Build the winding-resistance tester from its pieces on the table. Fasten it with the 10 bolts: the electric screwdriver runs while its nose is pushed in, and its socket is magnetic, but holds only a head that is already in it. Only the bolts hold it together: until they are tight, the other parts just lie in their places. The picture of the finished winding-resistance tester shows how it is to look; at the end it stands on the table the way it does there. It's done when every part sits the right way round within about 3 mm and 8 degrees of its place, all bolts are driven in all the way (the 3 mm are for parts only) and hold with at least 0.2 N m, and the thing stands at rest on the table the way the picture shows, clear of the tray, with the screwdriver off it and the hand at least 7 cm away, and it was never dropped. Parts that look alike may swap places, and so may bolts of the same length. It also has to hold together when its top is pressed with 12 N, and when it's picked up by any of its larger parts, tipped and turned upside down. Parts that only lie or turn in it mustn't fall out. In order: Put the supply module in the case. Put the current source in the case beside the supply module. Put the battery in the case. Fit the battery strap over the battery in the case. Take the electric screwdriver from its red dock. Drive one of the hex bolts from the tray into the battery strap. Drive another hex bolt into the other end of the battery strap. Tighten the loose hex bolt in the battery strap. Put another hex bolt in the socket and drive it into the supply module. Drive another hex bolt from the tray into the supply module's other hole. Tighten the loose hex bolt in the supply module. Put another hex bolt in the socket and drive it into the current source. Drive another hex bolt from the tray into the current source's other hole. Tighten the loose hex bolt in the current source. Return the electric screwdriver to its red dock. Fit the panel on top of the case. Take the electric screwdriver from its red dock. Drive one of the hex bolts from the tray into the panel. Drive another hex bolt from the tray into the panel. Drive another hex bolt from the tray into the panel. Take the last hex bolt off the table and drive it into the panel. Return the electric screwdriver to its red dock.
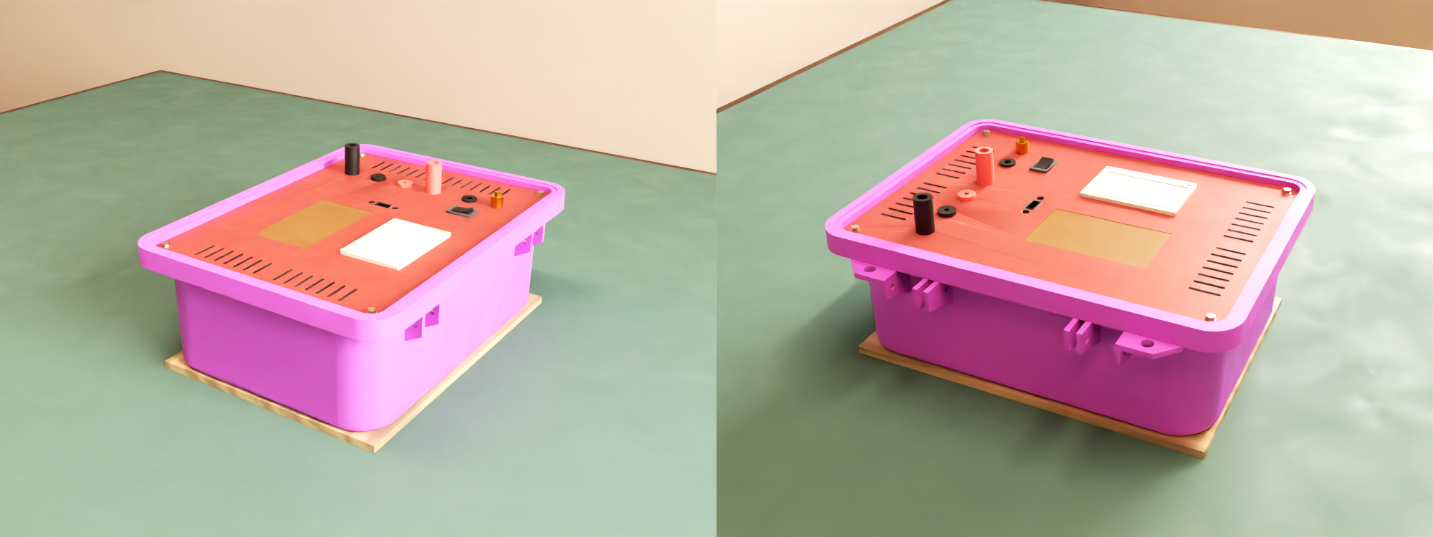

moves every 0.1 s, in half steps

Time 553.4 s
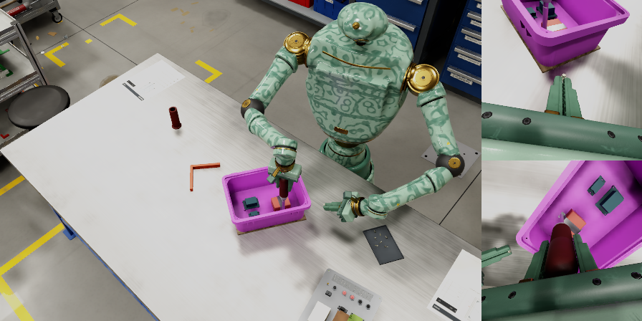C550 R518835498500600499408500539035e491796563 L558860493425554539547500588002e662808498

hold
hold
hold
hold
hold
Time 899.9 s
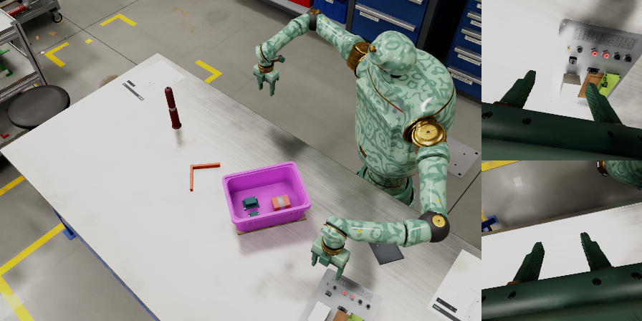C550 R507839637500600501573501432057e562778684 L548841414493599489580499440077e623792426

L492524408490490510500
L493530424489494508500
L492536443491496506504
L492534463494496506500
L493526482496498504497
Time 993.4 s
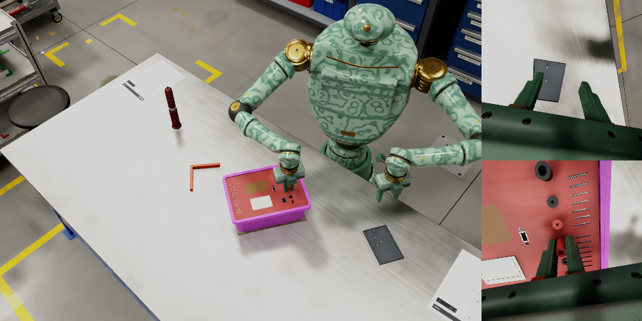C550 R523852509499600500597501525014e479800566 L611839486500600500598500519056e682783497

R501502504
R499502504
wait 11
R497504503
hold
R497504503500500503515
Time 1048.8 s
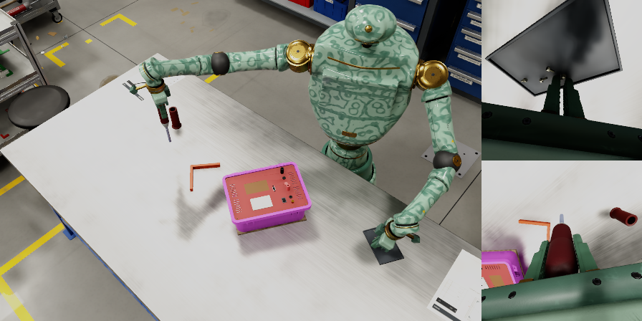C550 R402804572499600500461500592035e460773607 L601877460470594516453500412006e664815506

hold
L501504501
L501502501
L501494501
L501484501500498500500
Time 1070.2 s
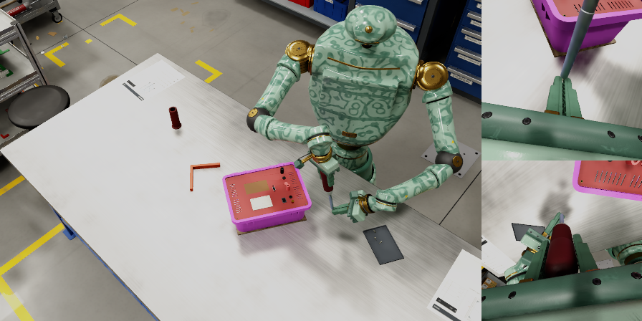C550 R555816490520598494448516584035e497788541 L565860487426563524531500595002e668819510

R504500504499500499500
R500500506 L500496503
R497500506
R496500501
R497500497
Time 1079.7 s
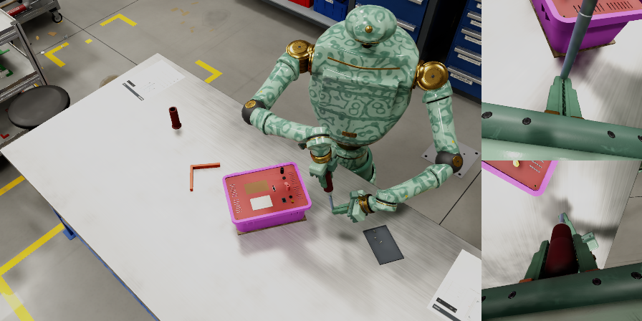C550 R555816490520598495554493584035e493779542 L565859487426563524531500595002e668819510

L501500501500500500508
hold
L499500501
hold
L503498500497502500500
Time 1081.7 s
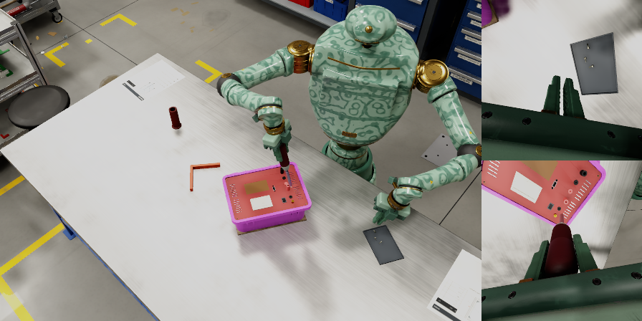C550 R517796504518598494552496585035e470766566 L599846465468595504591532474007e678800500

R410488534501484510500 L530574482474564476500
R409490535500484511500 L523578489476560476500
R407492537500484511500 L514576495481552480500
R406494535501482510500 L509566497486538486500
R408498534501482510500 L504550499492522491500
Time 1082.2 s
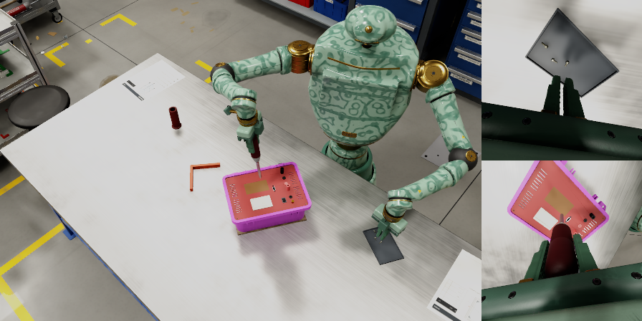C550 R490793514509600497538499593035e464765580 L606867461489599494564503424007e673807502

R408504534503482511500 L501534499496510496500
R412514535503484511500 L500518500
R424526534501484510500
R442534529500486508500
R460538519501490507500
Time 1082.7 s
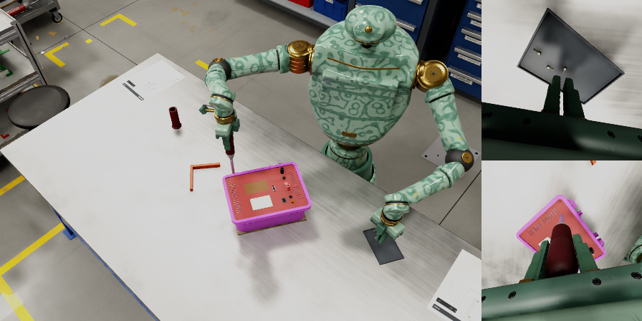C550 R468799522501600499524501597035e462768590 L606872461490599493561500421007e672809503

R477532511501494504500
R490522504
R499512501
hold
hold
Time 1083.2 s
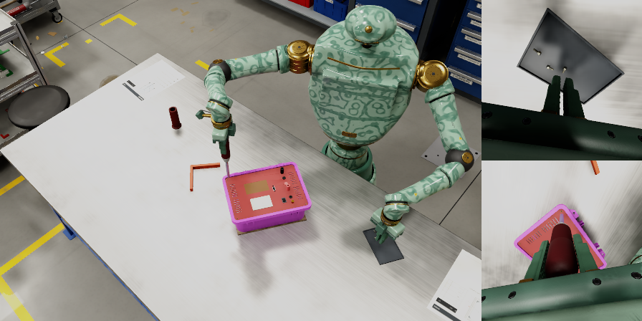C550 R465805523499600499521501598035e461771592 L606872461490599493561500421007e672809503

hold
hold
hold
hold
hold
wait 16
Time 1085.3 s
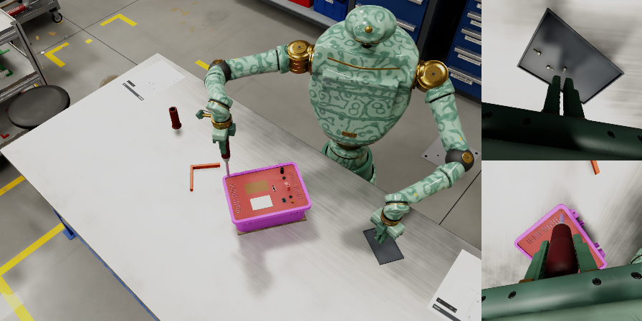C550 R465805523499600499521501598035e461771592 L606872461490599493561500421007e672809503

hold
hold
hold
hold
hold
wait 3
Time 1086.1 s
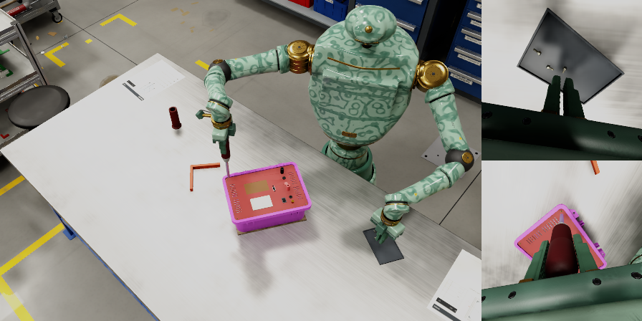C550 R465805523499600499521501598035e461771592 L606872461490599493561500421007e672809503

hold
hold
hold
hold
hold
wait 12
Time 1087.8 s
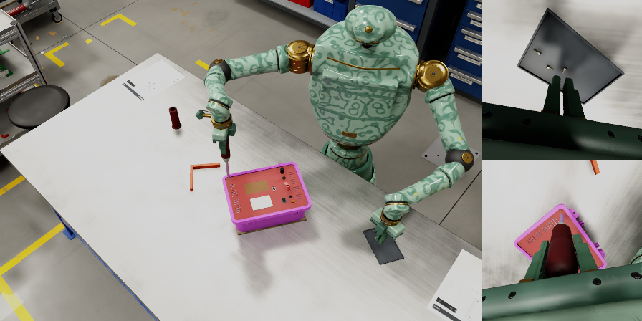C550 R465805523499600499521501598035e461771592 L606872461490599493561500421007e672809503

hold
hold
hold
hold
hold
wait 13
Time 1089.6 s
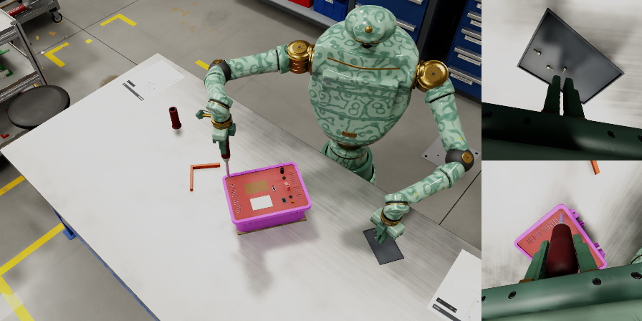C550 R465805523499600499521501598035e461771592 L606872461490599493561500421007e672809503

hold
hold
hold
hold
hold
hold
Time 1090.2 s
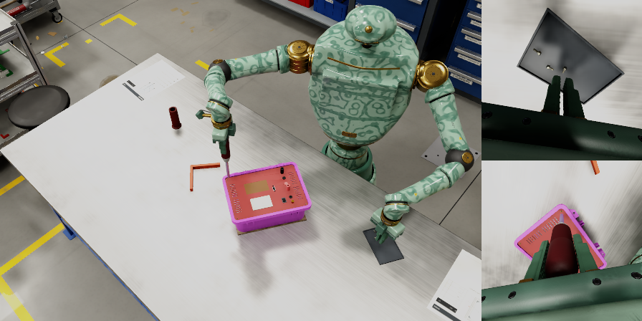C550 R465805523499600499521501598035e461771592 L606872461490599493561500421007e672809503

hold
hold
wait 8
R499498501
R496502504
R494504506
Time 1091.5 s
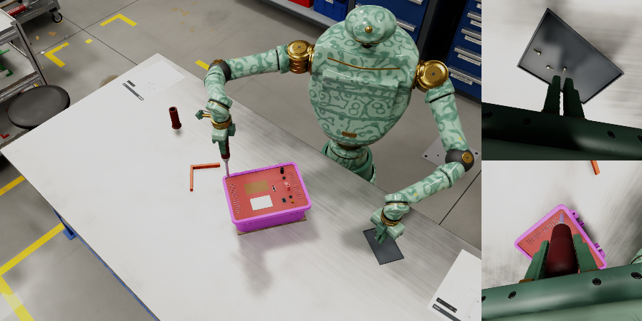C550 R464805523499600499521501598035e461771593 L606872461490599493561500421007e672809503

R494504506
R494506506
R499506504
R501504501
R504504499
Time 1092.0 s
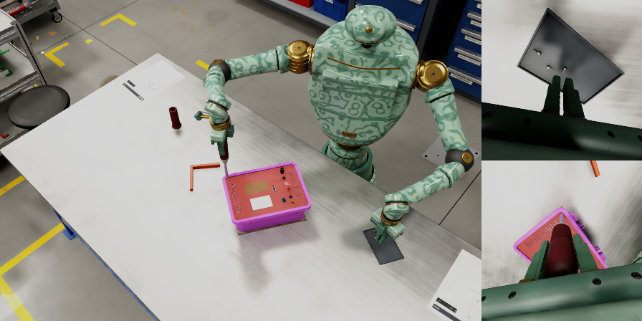C550 R463808524499600499521501598035e461772594 L606872461490599493561500421007e672809503

R504502499
R503502500
hold
R501498501
R500498500
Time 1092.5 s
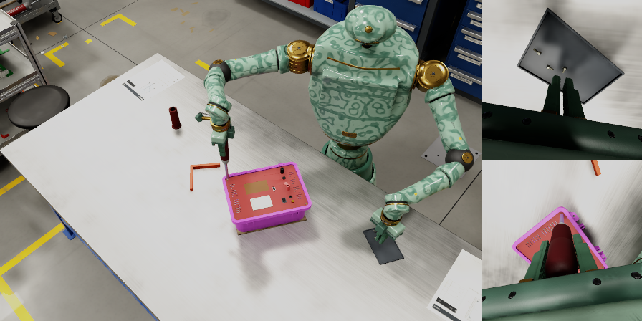C550 R464809524499600499521501598035e461773594 L606872461490599493561500421007e672809503

R501500499
hold
R501498501
R501496501
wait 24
R500498503
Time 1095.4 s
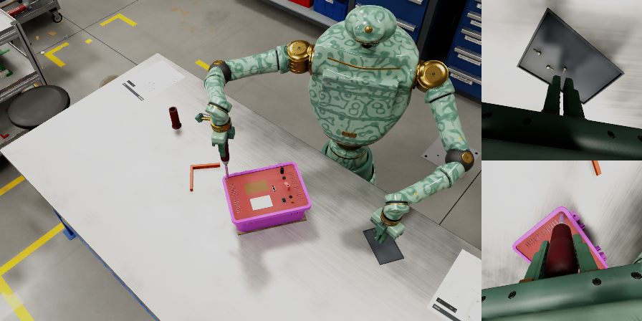C550 R464809524499600499521501598035e461773593 L606872461490599493561500421007e672809503

R497498503
hold
R499498501
hold
R500498500
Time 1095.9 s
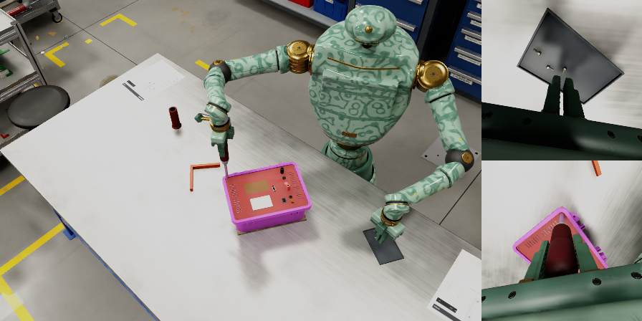C550 R463809524499600499521501598035e461773594 L606872461490599493561500421007e672809503

R501498499
R504498499
R506496500
R506496503
R503496506499500499500
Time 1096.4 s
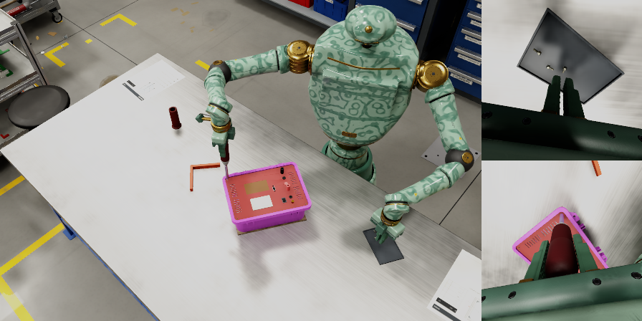C550 R464810524499600499521501598035e461773593 L606872461490599493561500421007e672809503

R500496506
R499498504
R497498500
R499498499501500499500
hold
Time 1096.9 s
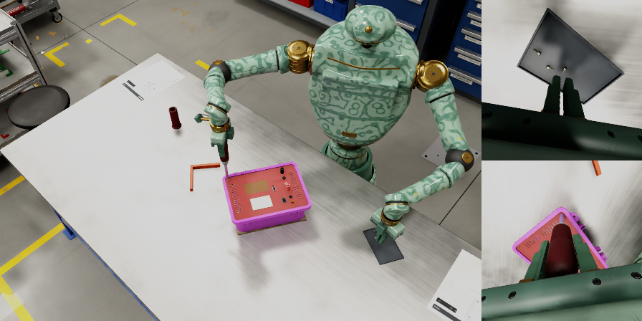C550 R463810524500600499521501598035e461773594 L606872461490599493561500421007e672809503

R503498500
R504498501
R503500503
R501500501
R501500501
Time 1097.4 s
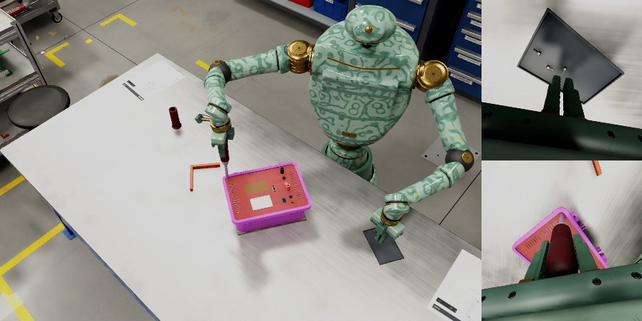C550 R463810524499600499521501598035e461773594 L606872461490599493561500421007e672809503

R501500501
R501500501
hold
R501502501
R501504501
R500496500
R501496501
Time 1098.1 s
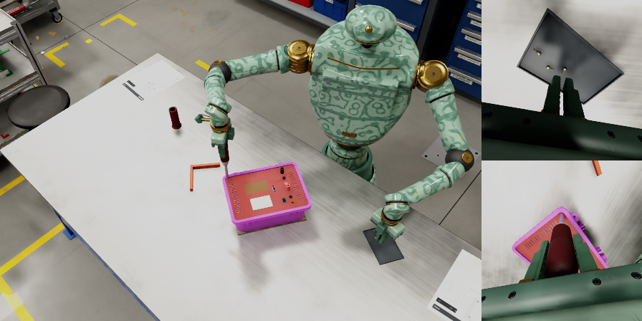C550 R463810524500600500521501598035e461773594 L606872461490599493561500421007e672809503

hold
hold
hold
hold
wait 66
L501500501
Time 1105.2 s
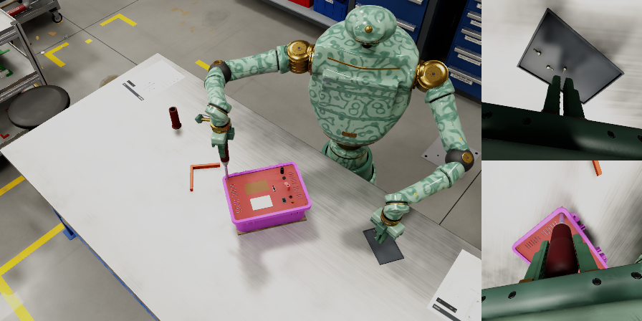C550 R464811524499600499521501598035e461774594 L606872461490599493561500421007e672809503

R500498500 L501504501
R500498497 L501508501
R503498497 L500512500
R506498500 L500516500
R506498503 L501518501
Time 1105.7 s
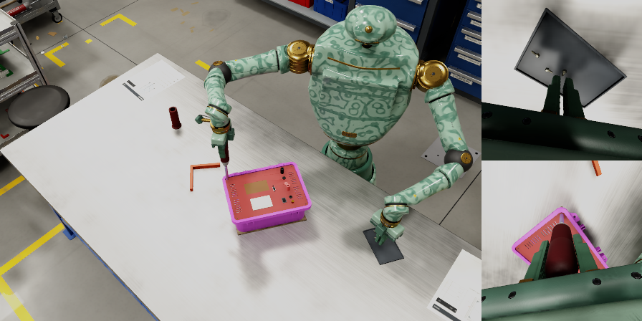C550 R464811523499600500521500598035e461773593 L606875461490599493561501421007e671810504

R504498504 L503518503
R501498504 L500514503
R499498504 L499510501
R497498503
R499498499 L500504500
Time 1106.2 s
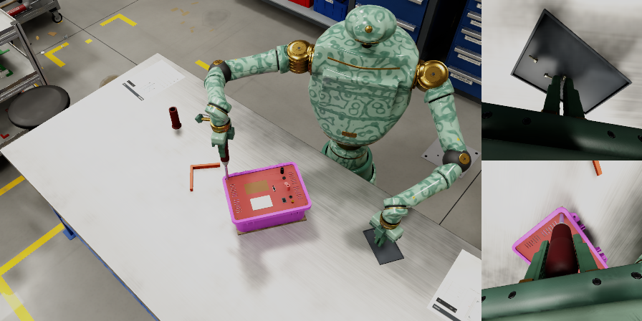C550 R463811524500600499521501598035e461774594 L606878461490599493561500421007e671811504

R500498494
L500504500500500500493
R504500499
R506500500 L500502500
R504498501 L500492500
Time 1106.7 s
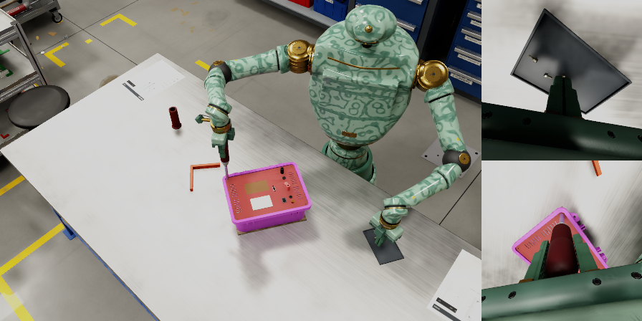C550 R464811524499600500521500598035e461774593 L606878461491599493561500421002e670811504

R503498503 L499478499501498501500
L494462497503488506500
R501500501 L487452496507478510500
L476448493514464517500
R500504500 L465450492519452523500
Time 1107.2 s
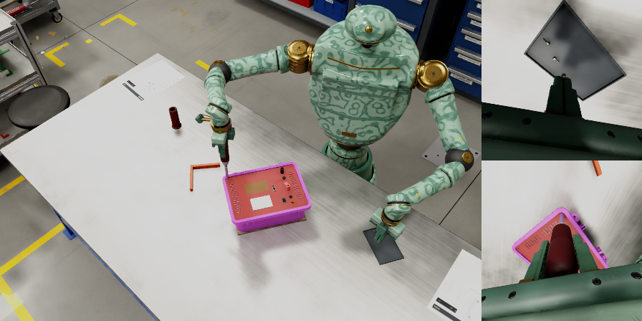C550 R464811524499600499521501598035e461774594 L603868460484599496573510432002e671808502

R501506501 L455460496525442526500
R501506501 L446468502531436526500
L440476510534434526500
L442482517536436523500
L442488529541438522500
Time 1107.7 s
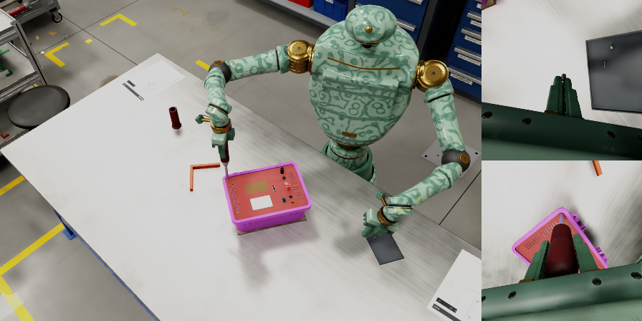C550 R464811524499600499521501598035e461774594 L590860461463593506591538484002e667808502

R501506501 L441490534543440522500
L446494539548442521500
L447496543551444521500
L451498544553444518500
L457500547556448515500
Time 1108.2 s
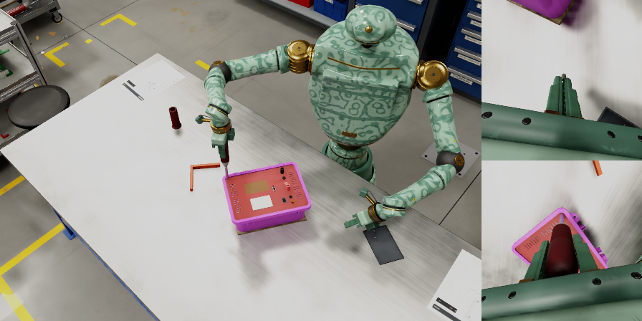C550 R464811524499600499521501598035e461774594 L574859472437576518569544557002e666814505

L462504553559452512500
R501506501 L468506553559456512500
L474504548555462511500
L480500539545470509500
L487498529531480506500
